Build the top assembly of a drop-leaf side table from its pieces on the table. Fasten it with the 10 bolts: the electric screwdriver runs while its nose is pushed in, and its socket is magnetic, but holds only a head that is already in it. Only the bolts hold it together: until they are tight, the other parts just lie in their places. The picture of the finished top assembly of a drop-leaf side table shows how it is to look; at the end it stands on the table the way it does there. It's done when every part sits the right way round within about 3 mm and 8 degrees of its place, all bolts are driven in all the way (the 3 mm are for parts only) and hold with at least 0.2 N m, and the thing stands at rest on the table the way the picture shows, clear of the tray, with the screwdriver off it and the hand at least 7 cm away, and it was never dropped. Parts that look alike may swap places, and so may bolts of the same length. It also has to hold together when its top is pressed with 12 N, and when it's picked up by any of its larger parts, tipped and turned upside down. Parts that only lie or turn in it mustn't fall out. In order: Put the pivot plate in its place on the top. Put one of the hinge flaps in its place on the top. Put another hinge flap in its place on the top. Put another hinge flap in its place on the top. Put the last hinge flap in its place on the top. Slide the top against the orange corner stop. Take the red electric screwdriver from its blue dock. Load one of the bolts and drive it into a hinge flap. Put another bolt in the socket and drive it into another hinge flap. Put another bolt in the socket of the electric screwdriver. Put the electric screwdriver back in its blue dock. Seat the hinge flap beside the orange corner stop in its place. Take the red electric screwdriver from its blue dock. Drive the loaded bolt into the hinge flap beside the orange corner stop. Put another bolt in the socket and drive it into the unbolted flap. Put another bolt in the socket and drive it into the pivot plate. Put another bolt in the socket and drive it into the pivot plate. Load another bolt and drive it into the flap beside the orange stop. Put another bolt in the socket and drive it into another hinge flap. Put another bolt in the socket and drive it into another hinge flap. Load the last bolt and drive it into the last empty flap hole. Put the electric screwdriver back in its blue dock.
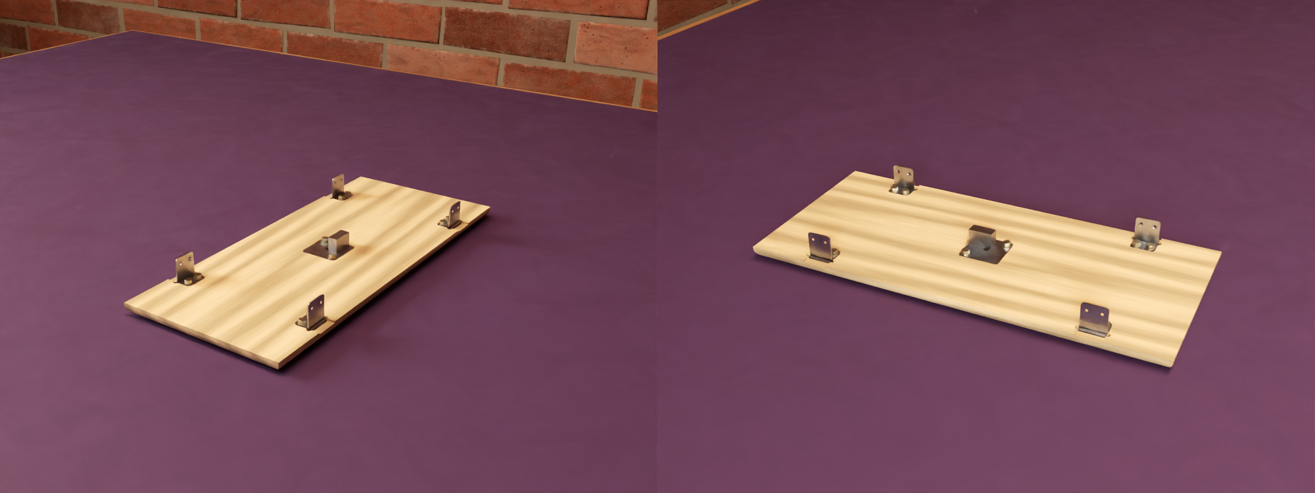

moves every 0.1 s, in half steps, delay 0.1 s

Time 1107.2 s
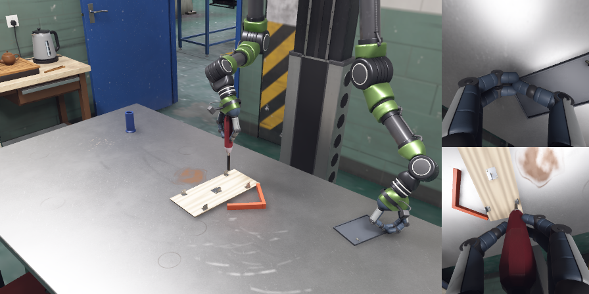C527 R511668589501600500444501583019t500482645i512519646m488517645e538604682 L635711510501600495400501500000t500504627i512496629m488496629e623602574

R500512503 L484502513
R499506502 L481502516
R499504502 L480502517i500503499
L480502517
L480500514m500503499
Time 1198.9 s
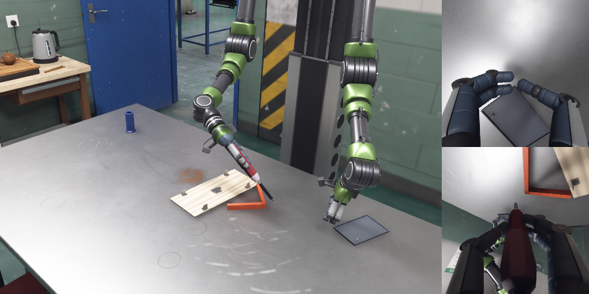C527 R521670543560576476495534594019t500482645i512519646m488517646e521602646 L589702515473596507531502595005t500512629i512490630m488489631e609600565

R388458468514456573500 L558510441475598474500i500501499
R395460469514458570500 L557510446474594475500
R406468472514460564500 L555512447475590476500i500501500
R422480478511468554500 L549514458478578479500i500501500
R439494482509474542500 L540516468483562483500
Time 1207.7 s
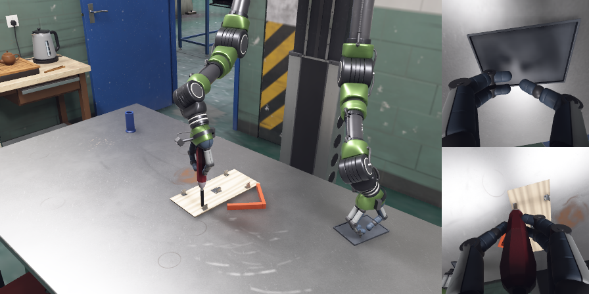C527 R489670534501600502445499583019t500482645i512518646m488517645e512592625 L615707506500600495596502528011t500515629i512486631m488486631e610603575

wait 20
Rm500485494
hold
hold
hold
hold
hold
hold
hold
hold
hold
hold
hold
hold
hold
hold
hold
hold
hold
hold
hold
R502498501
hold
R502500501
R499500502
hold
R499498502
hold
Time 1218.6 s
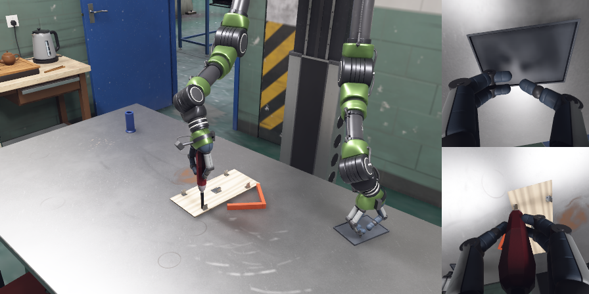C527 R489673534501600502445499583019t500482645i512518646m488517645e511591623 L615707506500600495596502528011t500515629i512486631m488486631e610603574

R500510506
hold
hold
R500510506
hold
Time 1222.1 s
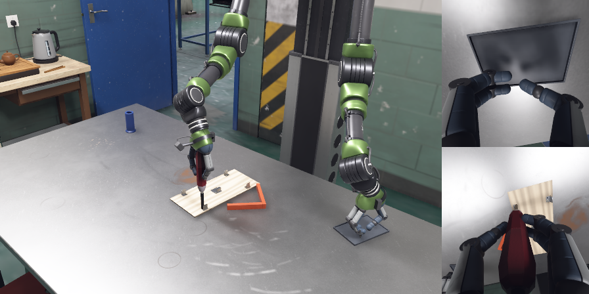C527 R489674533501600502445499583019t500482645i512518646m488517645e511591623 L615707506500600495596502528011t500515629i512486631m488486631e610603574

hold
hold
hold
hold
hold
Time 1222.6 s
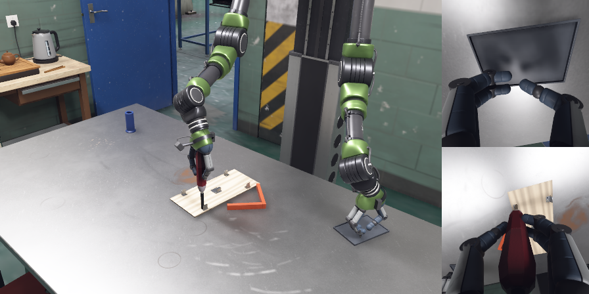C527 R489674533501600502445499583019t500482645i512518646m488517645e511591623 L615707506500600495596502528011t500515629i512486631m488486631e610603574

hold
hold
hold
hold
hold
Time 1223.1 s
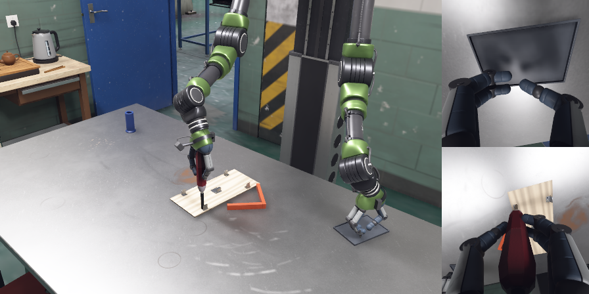C527 R489674533501600502445499583019t500482645i512518646m488517645e511591623 L615707506500600495596502528011t500515629i512486631m488486631e610603574

hold
hold
hold
hold
Rt500519491
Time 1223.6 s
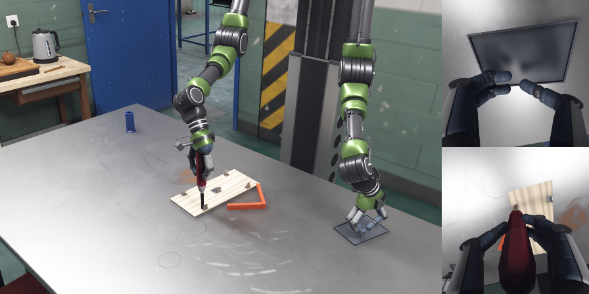C527 R489674533501600502445499583019t500482645i512518646m488517645e511591623 L615707506500600495596502528011t500515629i512486631m488486631e610603574

hold
hold
Rt500519492
hold
hold
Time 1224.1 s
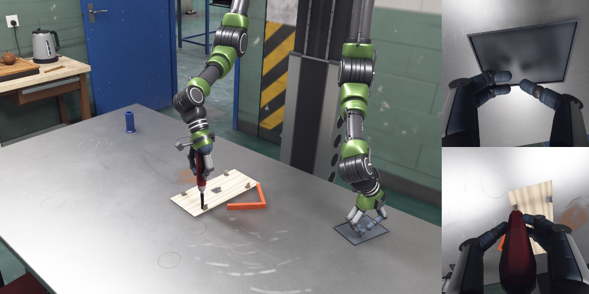C527 R489674534501600502445499583019t500482644i512518646m488517645e511591623 L615707506500600495596502528011t500515629i512486631m488486631e610603574

hold
hold
hold
hold
hold
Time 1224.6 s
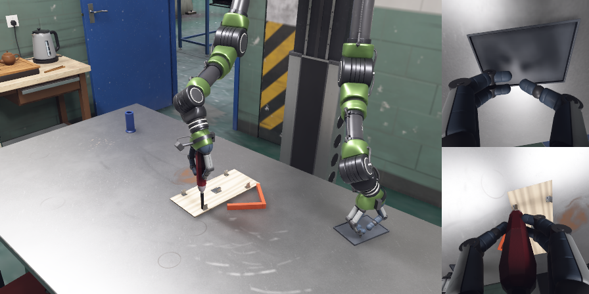C527 R489674534501600502445499583019t500482644i512518646m488517645e511591623 L615707506500600495596502528011t500515629i512486631m488486631e610603574

hold
hold
hold
hold
hold
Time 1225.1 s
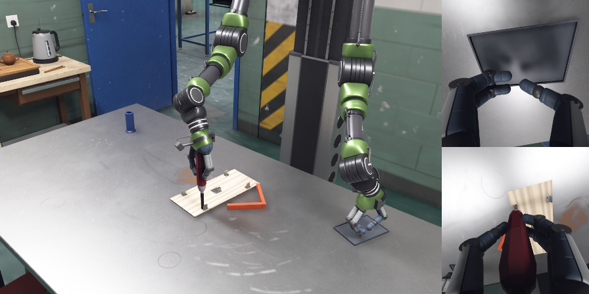C527 R489674534501600502445499583019t500482644i512518646m488517645e511591623 L615707506500600495596502528011t500515629i512486631m488486631e610603574

hold
hold
hold
hold
hold
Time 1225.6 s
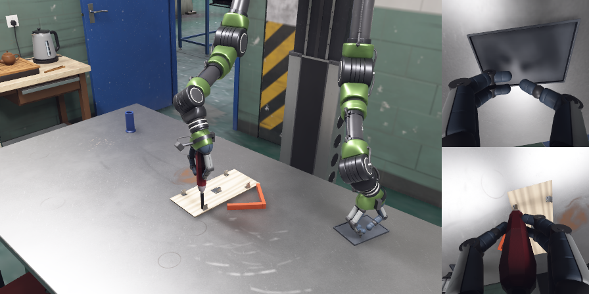C527 R489674534501600502445499583019t500482644i512518646m488517645e511591623 L615707506500600495596502528011t500515629i512486631m488486631e610603574

hold
hold
hold
hold
hold
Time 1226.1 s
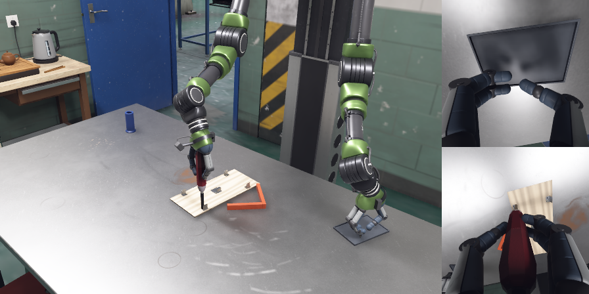C527 R489674534501600502445499583019t500482644i512518646m488517645e511591623 L615707506500600495596502528011t500515629i512486631m488486631e610603574

hold
hold
hold
hold
hold
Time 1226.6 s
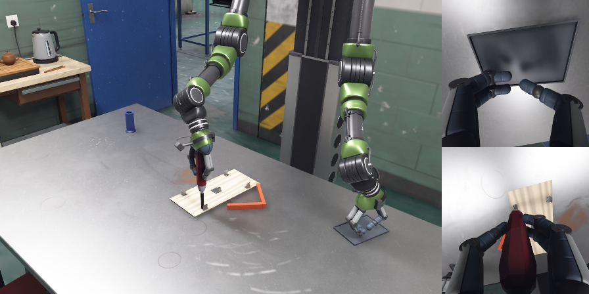C527 R489674534501600502445499583019t500482644i512518646m488517645e511591623 L615707506500600495596502528011t500515629i512486631m488486631e610603574

hold
hold
hold
L502494501500498500500
R501504508498500499500 L508476499503488500500
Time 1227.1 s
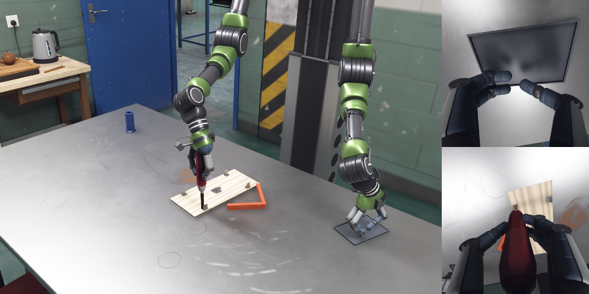C527 R489674534501600502445499583019t500482644i512518646m488517645e511591623 L615707506500600495596502528011t500515629i512486631m488486631e610603574

R499500510497500497500 L517456499504476501500
R496498517491500495500 L523442498507466501500
R491498526484500491500 L524442499507466501500
R483502541475500486500 L518458500507474501500
R477504551467500483500i500483493 L510476501
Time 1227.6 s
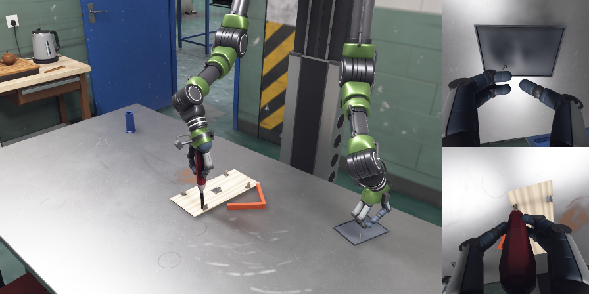C527 R488673535503600498445503583019t500482644i512518646m488517645e511593626 L618700506500600498591501542011t500515629i512486631m488486631e611603575

R473508559462500480500
R474512562460500479500
R472516560459500478500
R473516556460500479500
R477508546466500481500
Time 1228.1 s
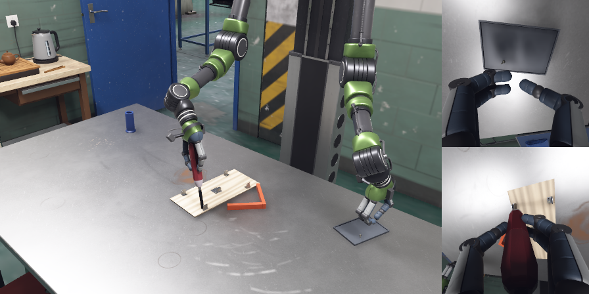C527 R483674545516595474447530579019t500482644i512518646m488517645e512599640 L619697506500600500588500548011t500515629i512486631m488486631e612603574

R482496537472500487500
R486476525
R491460516490500497500i500482493
R497452510
R498452506
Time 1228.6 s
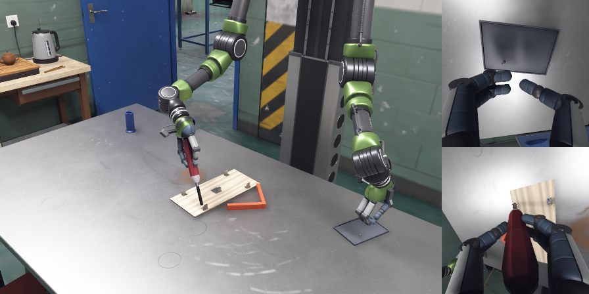C527 R480673551524588458450548572019t500482644i512519646m488518646e512600647 L619697505500600500588500548011t500515629i512486631m488486631e612603574

R499464504
hold
hold
hold
hold
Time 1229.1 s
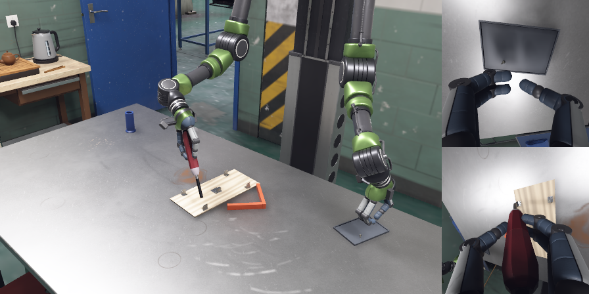C527 R480667552524587458450548572019t500482644i512519646m488518646e513601649 L619697506500600500588500548011t500515629i512486631m488486631e612603574

hold
hold
hold
hold
hold
hold
hold
hold
hold
hold
hold
hold
hold
hold
Rt500518493
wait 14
Rm500484494
hold
hold
hold
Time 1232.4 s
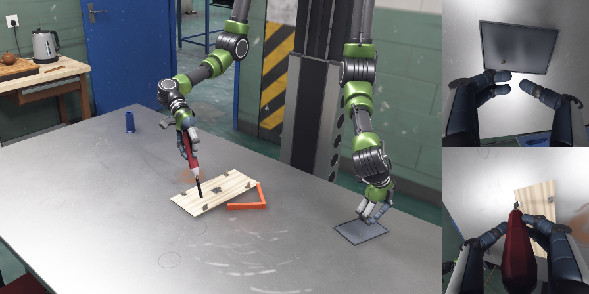C527 R480667552524587458450548572019t500482644i512518646m488518646e513601649 L619697506500600500588500548011t500515629i512486631m488486631e611603574

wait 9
R503496503500502497500 L499502502498500499500
R521498503502504488500 L487516497495500496500
R544502504504508477500 L474534491491500495500
R570506502506510465500 L465550486490498494500
R589508500508514457500 L465556486488498492500
R602512500510516448500 L474550488
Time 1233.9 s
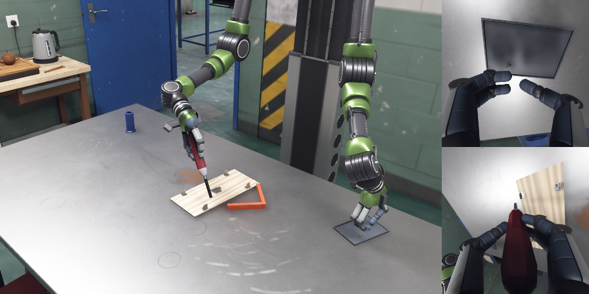C527 R487667551533585458460553575019t500482644i512518646m488517646e514602650 L615703504503600496588499548011t500515629i512486631m488486631e610602571

R610514504511518444500 L482540493493500496500
R613514507511518441500 L491524498
R613512507510518442500
R615514506511518441500
R617516508511518444500
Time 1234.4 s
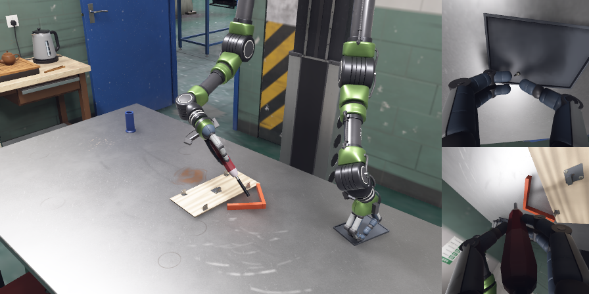C527 R509670551558570459491556582019t500482644i512518646m488517646e519603652 L612709502505600492588499548011t500515629i512486631m488486631e607599564

R614516508511518444500
R610516507511518447500
R598512505510516451500
R583510505508514460500
R554506504505510473500
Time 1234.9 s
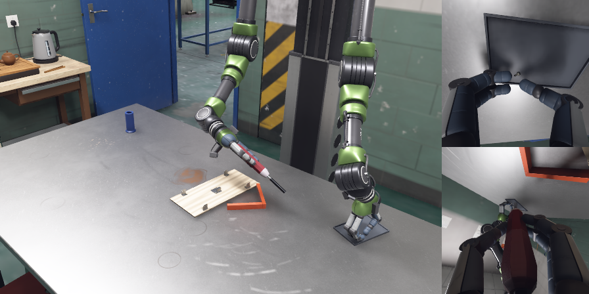C527 R531673552575549456520547586019t500482644i512518646m488517646e524604654 L612709502505600492588499548011t500515629i512486631m488486631e607599564

R529502503
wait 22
Ri500483494
hold
hold
hold
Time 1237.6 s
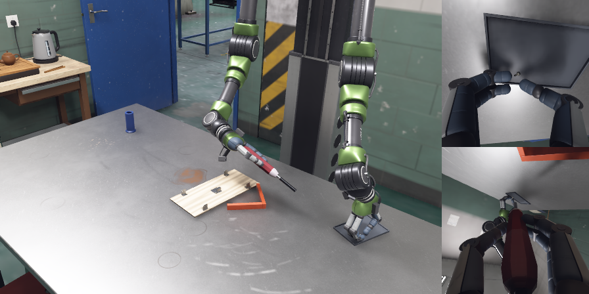C527 R536674552578543454527544586019t500482644i512519646m488517646e525604655 L612709502505600492588499548011t500515629i512486631m488486631e607599564

hold
hold
Rm500484493
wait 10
L500500503
L502506504
L502510504
L502514504
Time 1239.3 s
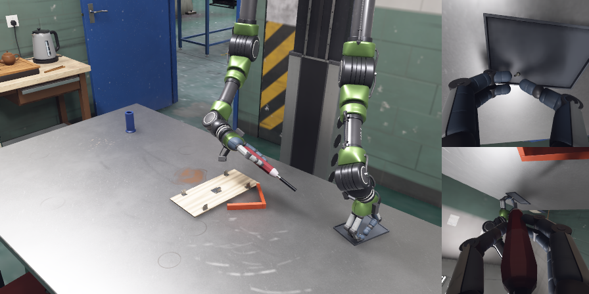C527 R536674552578543454527544586019t500482644i512518646m488517645e525604655 L612710502505600492588499548011t500515629i512486631m488486631e607599563

L500514503
L500512503
hold
L502508504
Lt500501501i500499500m500498502
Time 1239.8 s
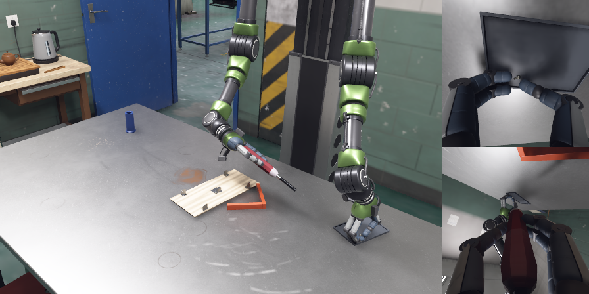C527 R536674552578542454527544586019t500482644i512518646m488517645e525604654 L612712502505600492588499548010t500515629i512487631m488487629e607598560

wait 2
Lm500497503
R502498501
Lm500497504
Lt500502502i500499501
Lm500496504
hold
Lt500500502i500501501m500498504
Lt500496501i500505500m500503502
hold
Lt500495500i500505500m500504501
Lt500496500i500505500m500504501
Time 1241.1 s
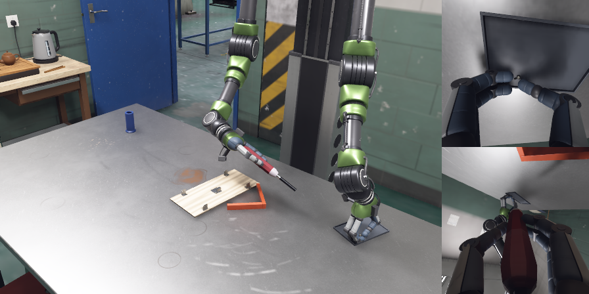C527 R536674552578542454527544586019t500482644i512518646m488517645e525604654 L612712502505600492588500548005t500512629i512490631m488489629e607598560

Lt500496501i500505500
Lt500496501m500503502
Lm500502502
Lt500501501m500498502
Lt500499499i500502499m500500501
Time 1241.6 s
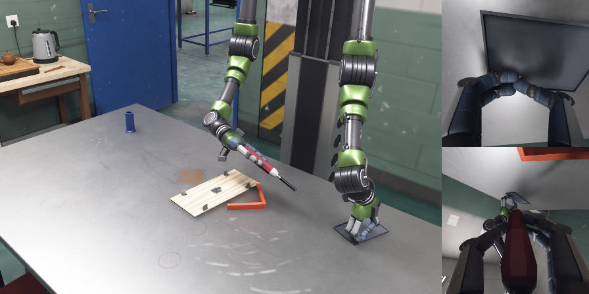C527 R536674552578542454527544586019t500482644i512518646m488517645e525604654 L612712502505600492588500548000t500505629i512495630m488494629e607598560

Lt500497498i500504498m500501500
L502502507t500496498m500502500
L502496507
L502490507
L502482507
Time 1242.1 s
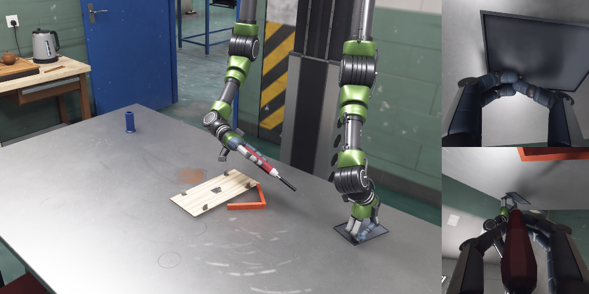C527 R536674552578542454527544586019t500482644i512518646m488517645e525604655 L612712502505600492588500548000t500504628i512496630m488495628e607598560

L500474503
L502468504t500499500i500502499m500501500
L502472504
hold
Lm500501500
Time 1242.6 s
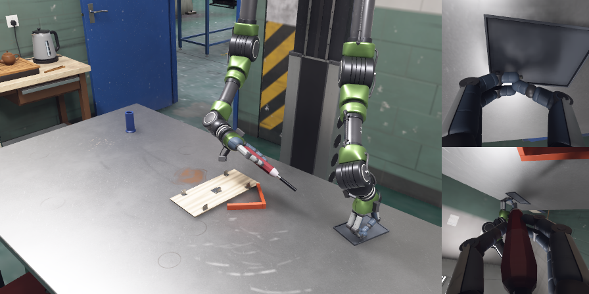C527 R536674552578543454527544586019t500482644i512518646m488517645e525604655 L612708503505600492588499548000t500504628i512497630m488495629e608600566

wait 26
Rm500483493
hold
hold
hold
hold
Rt500518493
hold
hold
hold
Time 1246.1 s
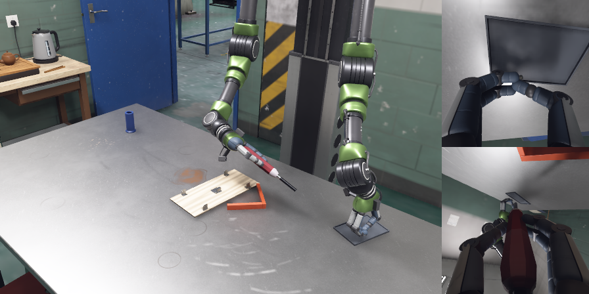C527 R536674552578543454527544586019t500482644i512518646m488517645e525604655 L613707503505600492588499548000t500504628i512497630m488495629e608601567

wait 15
R502498501 L491496508502492501500
R503500500497498500500 L480492517505478507500
R506500500 L464488527505460512500
R506500500 L455486535509444518500
R506500500497498500500 L447484541510432519500
R506500500496498502500 L443484546513424522500
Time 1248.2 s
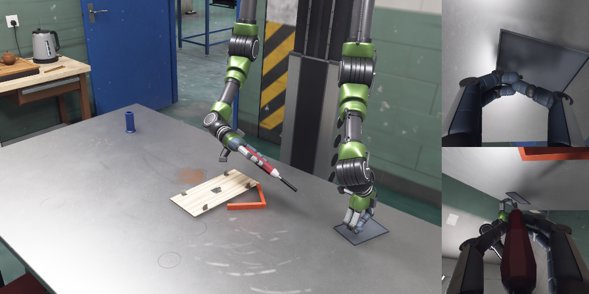C527 R537674552578542454526545586019t500482644i512518646m488517645e525604654 L608706506501600495578502563000t500504628i512497630m488495629e608601567

R508500499 L439482547513420524500
R508500499497498503500 L437482549513418524500
R506500500 L436482551513418524500
R506500500496498502500 L436482551513418524500
L436482553512418526500
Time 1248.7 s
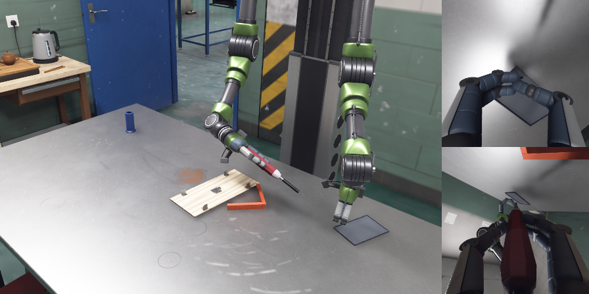C527 R538675551578543454525546585019t500482644i512518646m488517645e524603652 L596702514487599500534504594000t500504628i512497630m488495629e609602571

R506498500 L439482553512418526500
R504500501499500502500 L440482554512420526500
R504500501 L442482553513422524500
R504502501499500502500 L444482547512430523500
R506500500 L449482541510442519500
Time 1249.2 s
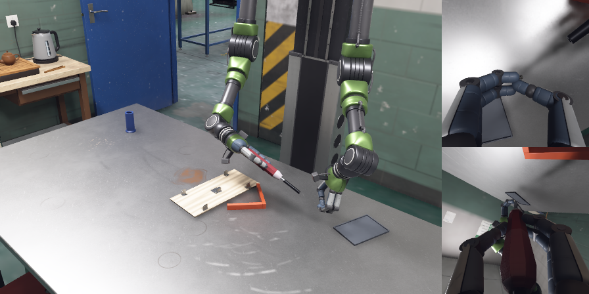C527 R539675550578542454524548584019t500482644i512518646m488517645e524603651 L583699524472596497479497598000t500504628i512497630m488495629e612604584

R506500500 L456484533507458514500
R504500498497498500500 L465486528503474508500
R503500500 L477490520500486506500
L488492511
hold
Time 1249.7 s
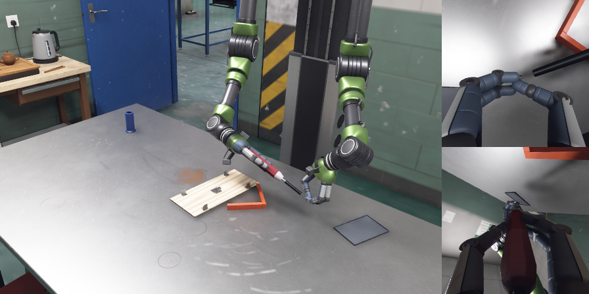C527 R540676550578542454523549584019t500482644i512518646m488517645e524603650 L575696530466594492453490588000t500504628i512497630m488495629e613605595

hold
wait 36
L499498504
L496496505
L494496508
L491494508
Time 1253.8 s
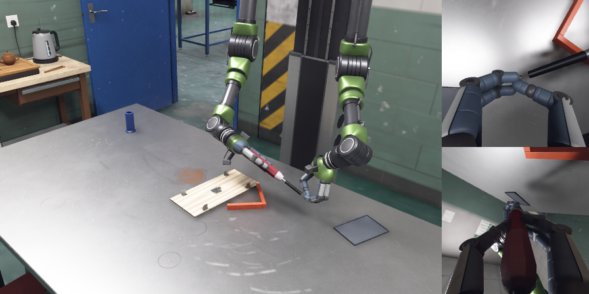C527 R540676550578542454523549584019t500482644i512518646m488517645e524603650 L574696531465593492452490587000t500504628i512497630m488495629e614605596

L492494509
hold
hold
hold
hold
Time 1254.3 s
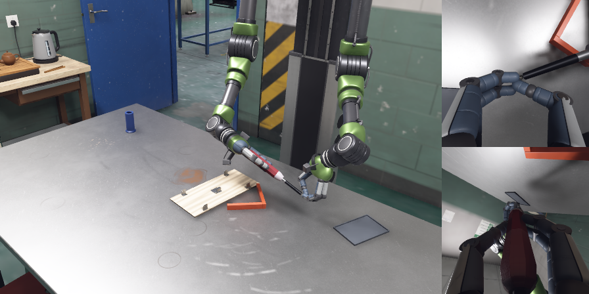C527 R540676550578542454523549584019t500482644i512518646m488517645e524603650 L572695532465593492452490587000t500504628i512497630m488495629e614605597

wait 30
R502498501495498503500
R504500501488494508500
R504500501488494508500
R504498501490494505500
hold
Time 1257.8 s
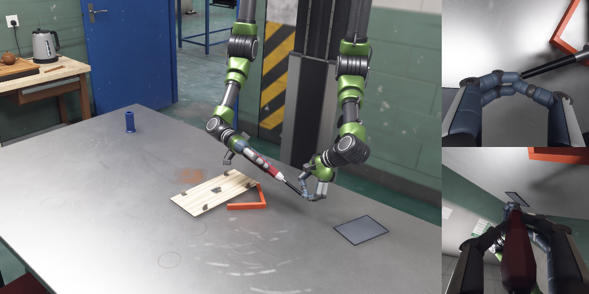C527 R541676550578543454519554582019t500482644i512518646m488517645e523602648 L572695532465593491452490587000t500504628i512497630m488495629e614605597

hold
R502500504
hold
R500500503
R498500499
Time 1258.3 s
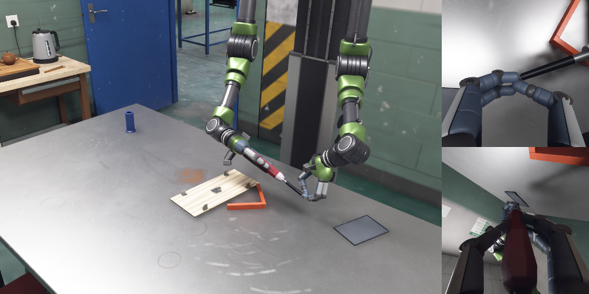C527 R541676550578542454518555582019t500482644i512518646m488517645e523602647 L572695532465593491452490587000t500504628i512497630m488495629e614605597

R498498499
R500496497
hold
R503494503
R503496505
